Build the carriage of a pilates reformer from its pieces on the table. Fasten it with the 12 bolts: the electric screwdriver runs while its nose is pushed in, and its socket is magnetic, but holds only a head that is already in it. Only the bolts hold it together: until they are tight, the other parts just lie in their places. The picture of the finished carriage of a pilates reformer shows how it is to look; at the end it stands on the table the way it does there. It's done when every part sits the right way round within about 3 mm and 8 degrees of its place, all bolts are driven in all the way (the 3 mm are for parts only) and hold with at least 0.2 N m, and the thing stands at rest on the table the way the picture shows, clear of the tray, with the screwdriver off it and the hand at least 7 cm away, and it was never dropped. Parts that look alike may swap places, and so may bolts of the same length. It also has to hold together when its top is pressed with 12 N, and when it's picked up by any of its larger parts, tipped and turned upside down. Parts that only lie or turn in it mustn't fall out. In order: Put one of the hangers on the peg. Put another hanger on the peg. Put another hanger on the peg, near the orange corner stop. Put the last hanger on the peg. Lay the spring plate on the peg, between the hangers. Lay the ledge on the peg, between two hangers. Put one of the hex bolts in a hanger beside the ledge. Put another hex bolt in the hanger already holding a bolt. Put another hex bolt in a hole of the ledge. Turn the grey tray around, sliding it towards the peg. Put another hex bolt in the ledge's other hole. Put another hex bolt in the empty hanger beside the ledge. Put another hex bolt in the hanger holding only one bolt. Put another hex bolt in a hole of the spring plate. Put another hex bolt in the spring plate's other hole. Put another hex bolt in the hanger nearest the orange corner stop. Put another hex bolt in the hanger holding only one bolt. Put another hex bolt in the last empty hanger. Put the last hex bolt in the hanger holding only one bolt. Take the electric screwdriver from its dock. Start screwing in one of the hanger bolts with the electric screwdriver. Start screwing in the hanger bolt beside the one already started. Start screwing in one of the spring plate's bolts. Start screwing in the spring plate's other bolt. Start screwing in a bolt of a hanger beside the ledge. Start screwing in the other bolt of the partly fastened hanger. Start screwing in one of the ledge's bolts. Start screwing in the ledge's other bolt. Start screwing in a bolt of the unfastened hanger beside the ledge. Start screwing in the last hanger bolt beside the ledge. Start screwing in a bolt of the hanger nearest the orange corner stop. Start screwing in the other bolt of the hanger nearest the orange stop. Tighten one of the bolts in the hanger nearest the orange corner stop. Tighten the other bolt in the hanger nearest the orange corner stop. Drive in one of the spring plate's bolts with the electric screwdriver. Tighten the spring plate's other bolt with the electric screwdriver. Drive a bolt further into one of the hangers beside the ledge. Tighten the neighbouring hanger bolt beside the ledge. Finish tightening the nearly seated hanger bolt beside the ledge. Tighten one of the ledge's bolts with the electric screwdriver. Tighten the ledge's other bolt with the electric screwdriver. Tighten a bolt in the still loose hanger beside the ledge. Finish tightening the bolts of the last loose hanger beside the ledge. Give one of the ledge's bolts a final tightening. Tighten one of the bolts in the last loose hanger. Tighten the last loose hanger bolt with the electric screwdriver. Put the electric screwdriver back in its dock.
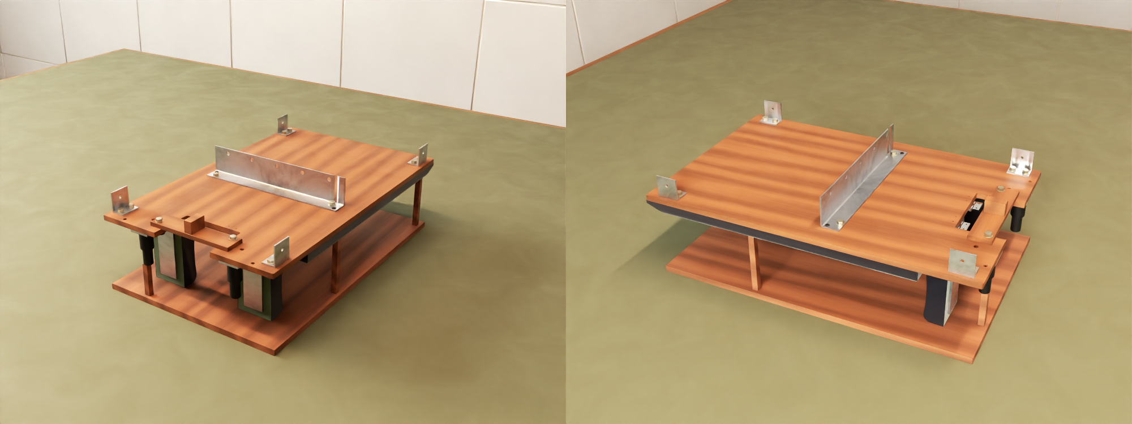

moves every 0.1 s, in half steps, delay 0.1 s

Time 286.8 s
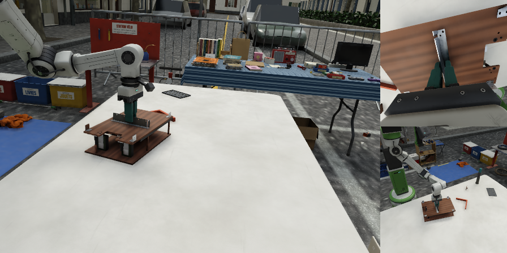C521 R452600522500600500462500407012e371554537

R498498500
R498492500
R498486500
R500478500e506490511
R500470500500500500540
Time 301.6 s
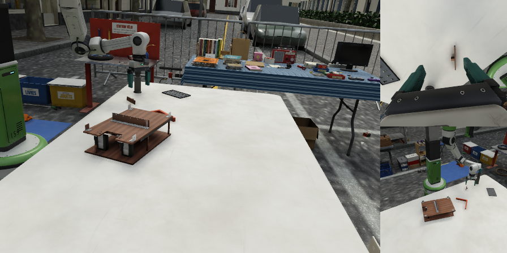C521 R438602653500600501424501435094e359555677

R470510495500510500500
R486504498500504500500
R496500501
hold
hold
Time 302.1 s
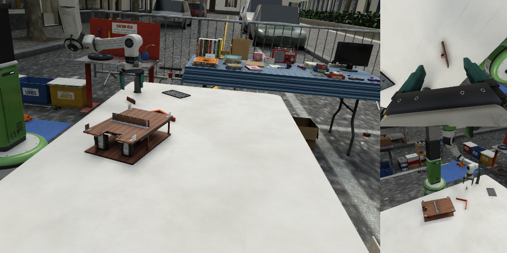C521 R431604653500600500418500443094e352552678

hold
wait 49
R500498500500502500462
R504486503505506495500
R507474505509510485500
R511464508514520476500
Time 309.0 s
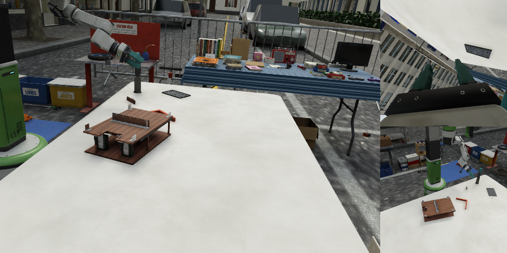C521 R442572656589545496471563573056e327511700

R505466493530552477500
R503466492530552477500
R503464494530552477500
R501464494530552479500
R501468494528554478500
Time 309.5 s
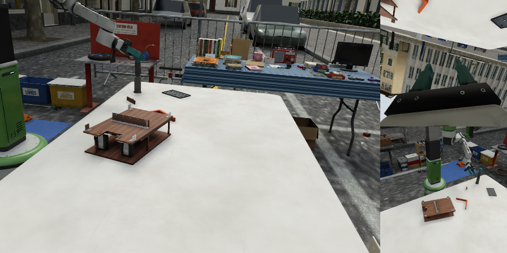C521 R444563655587531463524539589056e325500703

R501470494528556480500e508498503
R499468494527556482500
R497470493525556482500
R496472497523556482500
R494472497523558484500
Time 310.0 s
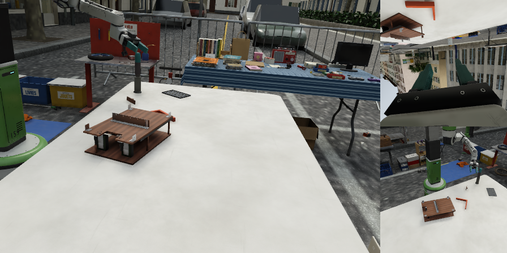C521 R443555653567531433568512573056e329498705

R494476497523560486500
R496482499522560488500
R494498499522560488500
R492520499520560489500
R494544501517558493500
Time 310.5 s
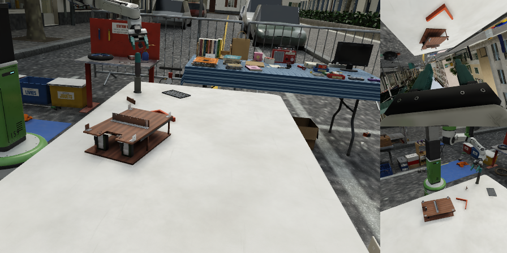C521 R442551653524543413597487520056e346495711

R493562503517554495500
R491576503517552497500
R489586504514550500500e588532495
R491592505512546502500
R495594503512542502500
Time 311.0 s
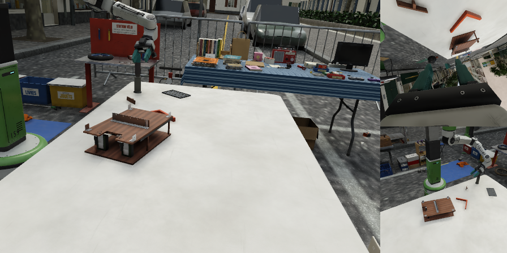C521 R440571654482554418594485469056e371500712

R497596504512538502500
R499598504510534502500
R497602506510532504500
R495602507511534506500e575552454
R494596509511536506500
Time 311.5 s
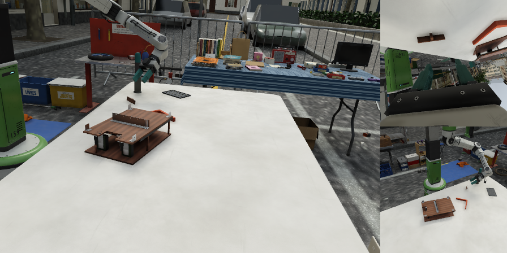C521 R439598656455560434578492438056e394512705

R498584510509534506500
R498564510507526505500
R499542506505516505500
R500522502504508503500
hold
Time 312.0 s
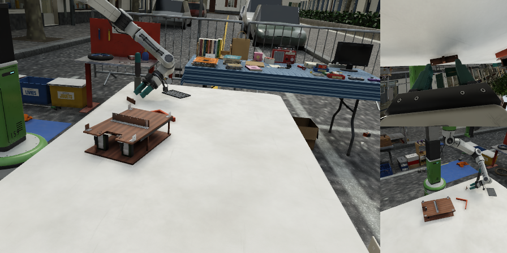C521 R438615658437560450562500421056e410523692

hold
hold
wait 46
R498500500500500500478
R496502497
R493504495
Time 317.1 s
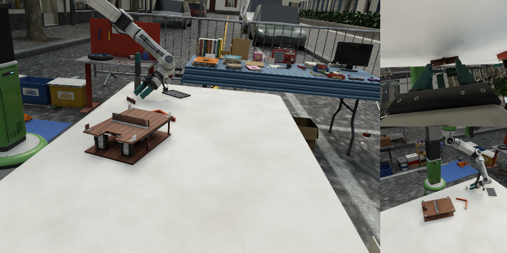C521 R438616658437561451561500421056e411523691

R488508490500502498500
R482512487
R482514485500502500500
R484512487
R486512489
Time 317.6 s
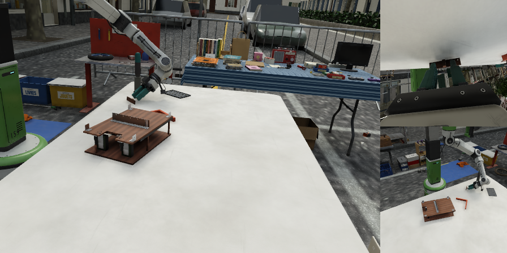C521 R434619655437561452560500420034e409524691

R487510492
R491508492
R493504495
R496502497
hold
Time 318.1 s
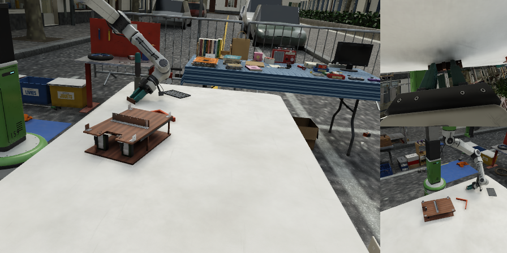C521 R432621653437561452560500420034e408525691

hold
hold
hold
hold
hold
R496502497500500500466
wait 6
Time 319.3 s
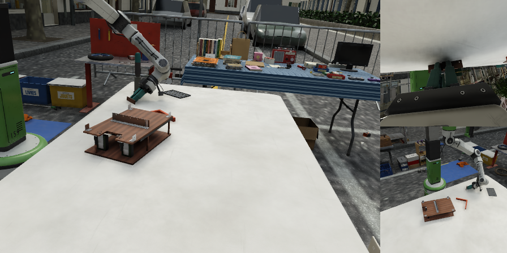C521 R432621653437561452560500420010e407525692

hold
hold
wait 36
R500496498
R500488498
R500472498
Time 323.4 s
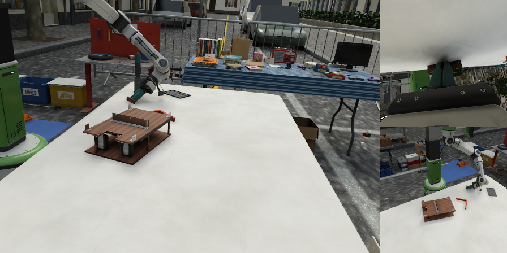C521 R432620653437561452560500420007e408525692

R501460492498502498500
R502456478493508493500e486480520
R501458460490514488500
R501468435485522481500
R505480416480528474500
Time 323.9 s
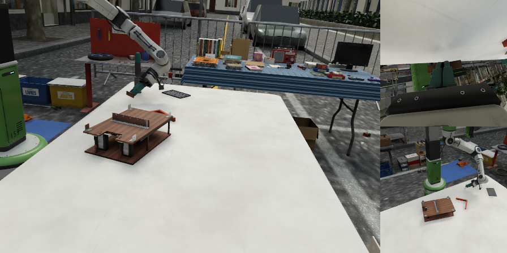C521 R432610646437563454553492416007e405520696

R505488403477530470500
R503490399475532469500e509520485
R503490399475532469500
R505492401475532469500
R505490401475532467500e519524473
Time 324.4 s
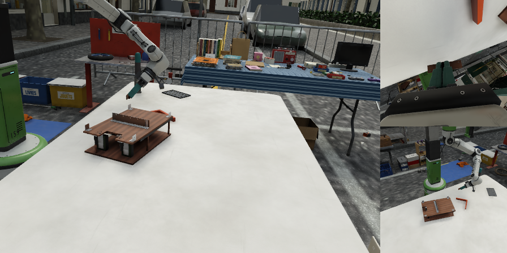C521 R433607623442569457524464410007e408523693

R506488397477532468500
R506486397477532470500
R505482399477532470500e529522464
R504470405477530472500
R505458412478528472500
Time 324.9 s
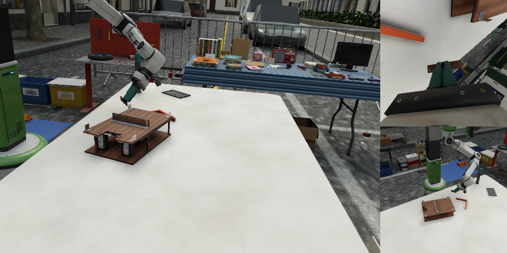C521 R434604595450576458483444419007e416528684

R504448417480526474500
R504440419480526476500e532500469
R505436422482526477500
R506440420482524477500
R506456418480524476500
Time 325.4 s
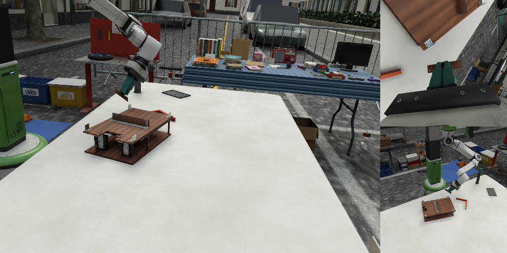C521 R436589572457579456450439439007e425528675

R504474417480526474500
R503496413478528472500e526520442
R504510409477530472500
R504510405477530472500
R505502403477530470500
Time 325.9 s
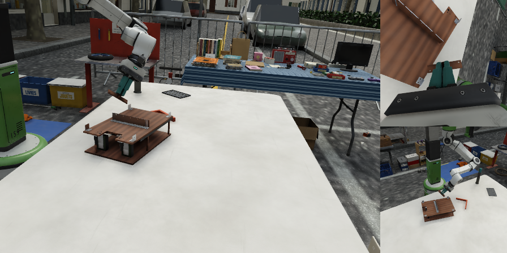C521 R437584546465579450421446471007e434531661

R507492402477530470500
R507488402477530470500
R507502404477530470500
R506518406477530472500
R506528408478528472500
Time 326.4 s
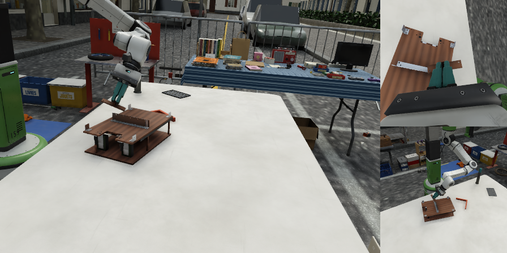C521 R438584520471576442405468507007e441533640

R506532410478528472500
R505530416478528472500
R505524424480524474500
R506516442485518481500
R505510462490512488500
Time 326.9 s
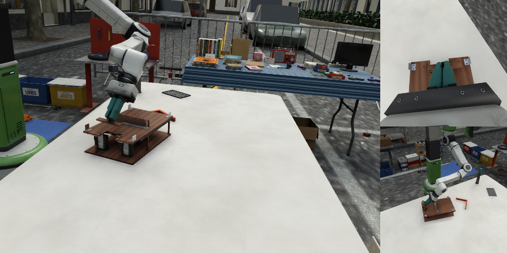C521 R438591499473572436406493533007e443534620

R505504483
R503500494
R502498500500500498500
hold
R500500500500500500500
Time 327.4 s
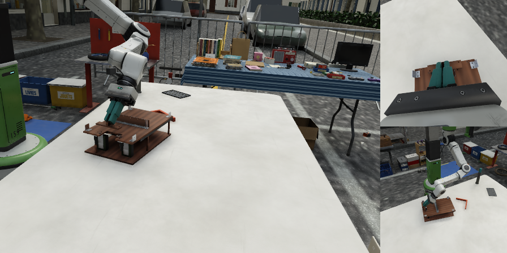C521 R439592493473571435408500538007e443534615

R500500500
hold
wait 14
R500502500
R502508500
R502516500
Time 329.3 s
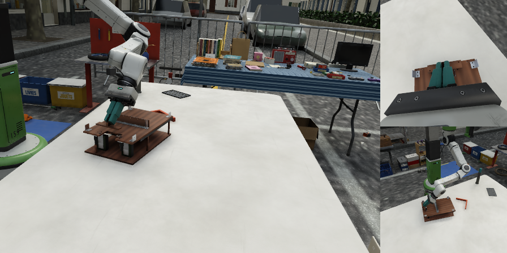C521 R439592493473571435408500538007e443534615

R502524500
R502526500500498500500
R502520500
R502514500
R502510498
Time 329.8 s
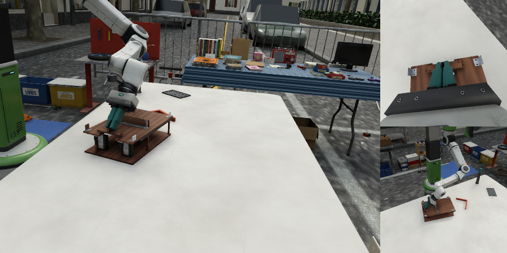C521 R440598493474571434407500537007e441536614

R500506498
R500504500
hold
hold
hold
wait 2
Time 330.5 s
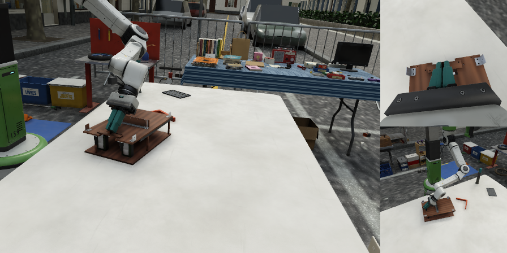C521 R440600493474571434407500537007e441536614

hold
hold
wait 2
R500500502
hold
hold
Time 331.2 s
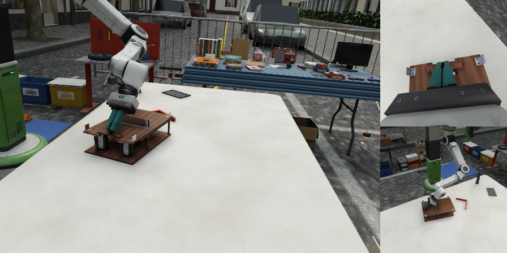C521 R440600493474571434407500537007e441536614

hold
hold
hold
hold
hold
hold
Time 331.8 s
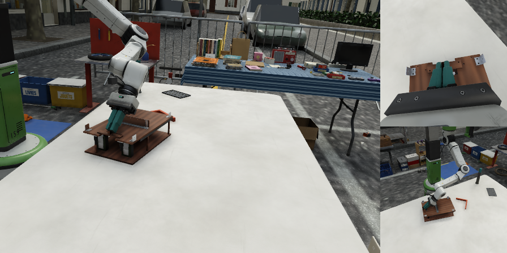C521 R440600493474571434407500537007e441536614

hold
R500498500500500500514
hold
hold
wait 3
R500498502
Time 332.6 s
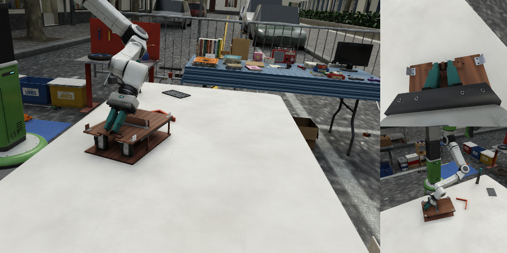C521 R440600493474571434407500537021e441536614

R501494504
R505490509
R505484515
R506478521500500500540
R510474524500500500540
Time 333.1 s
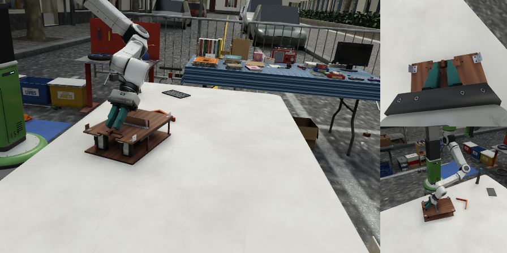C521 R441597496474571434407500537021e442536616

R508476522500500500540
R505482515500500500540
R502488511500500500540
R501494504500500500533
hold
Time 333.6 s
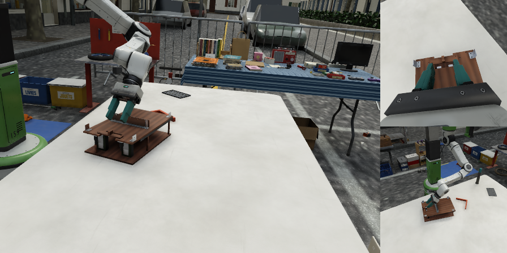C521 R443592500474571434407500537051e443534622

hold
hold
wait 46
R500498500500500500523
R500492500
R498484500
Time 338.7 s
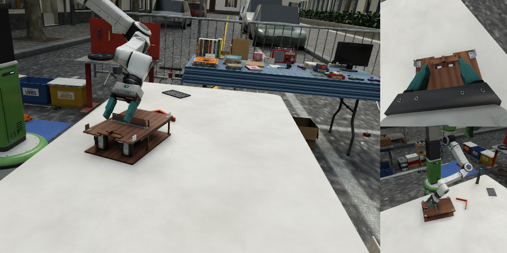C521 R443592500474571434407500537071e443533622

R498472500
R498462500
R500462500
R500468500
R500480500
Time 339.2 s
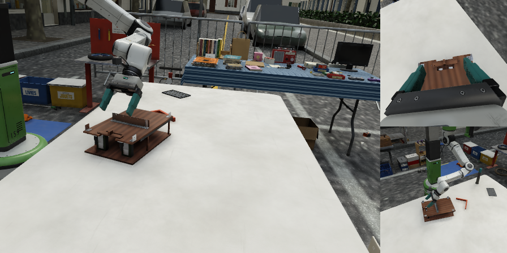C521 R443584500474571434407501537094e445531623

hold
R498498500
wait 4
R500500500
R509502506502500500500
R527504519504494501500
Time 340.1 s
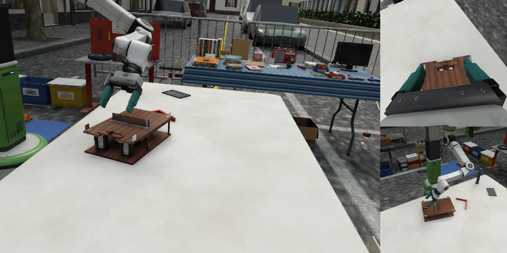C521 R443582500474571434407500537094e446530623

R554508538508488499500
R579514560511484498500e502494537
R603518583514478498500
R621520608518472499500
R633522637522466500500
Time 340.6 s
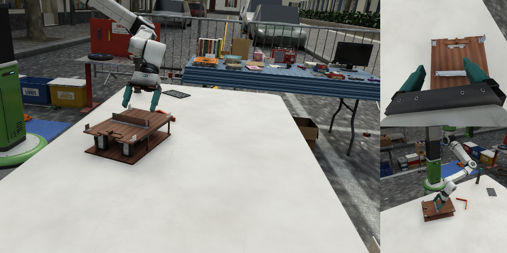C521 R463586516484577438403498523094e446528631

R640522666524462500500e490480581
R639518693526458501500
R629516717526454502500
R614512743528452505500e473470599
R593508762527450509500
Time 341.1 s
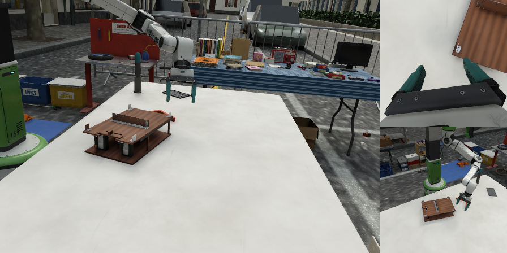C521 R500591567504590456402496483094e444521654

R567502771527448511500
R540496775527448511500e449468593
R514492772524450512500
R489488762522450512500e440472579
R468486744520454514500
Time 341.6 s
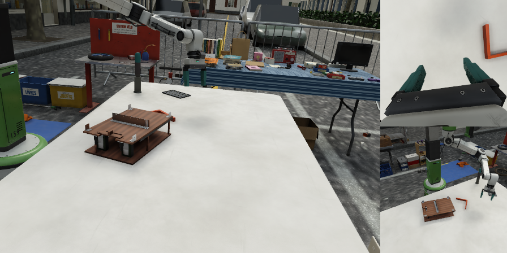C521 R513591640510598481421496439094e431512680

R452484719518458513500
R442482691516462511500e442478553
R440482660512466510500
R443484628508472510500
R453486597507478507500
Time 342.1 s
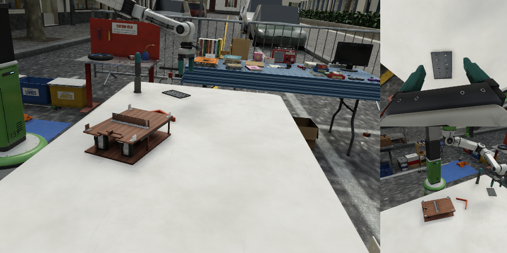C521 R499586693503600497449499414094e415506696

R466490565505486505500
R482494533504492503500
hold
hold
hold
hold
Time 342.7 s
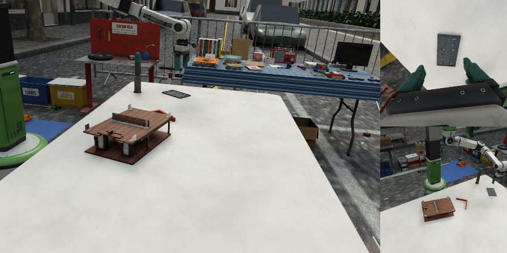C521 R493585705500600500458500409094e410503700

hold
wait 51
R503502494496502497460
R509508481491504492460
R521518461482504485460
R533524441472506475500
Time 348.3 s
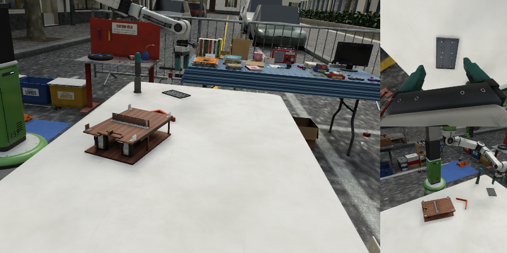C521 R495586702504600496456498410094e409504700

R541524426465508468500
R549518419462508461460
R555512418461504455463
R558504425464498451500e467580478
R558494435466492449500
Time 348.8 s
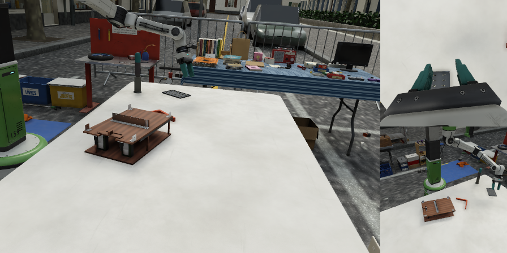C521 R505591684531589466448486416057e404518698

R558484447468486450500
R557474463472480449500
R552472481476474449500
R547472500480468454500
R542474517483460456500
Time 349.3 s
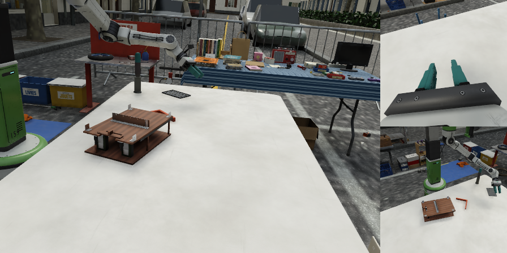C521 R522586672574550455456486411038e395538689

R533482534486454461500
R521488544489450468500
R509494552494448475500
R495504554497450483500
R485514554498452489500
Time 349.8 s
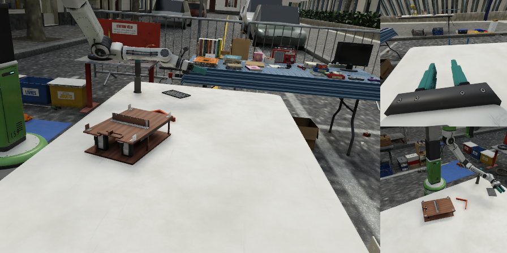C521 R528582681596523485488485402038e389556672

R483516540499464496500
R486516522498480500500
R489510518500486500500
R489508516500486500500
R490508512500488502500
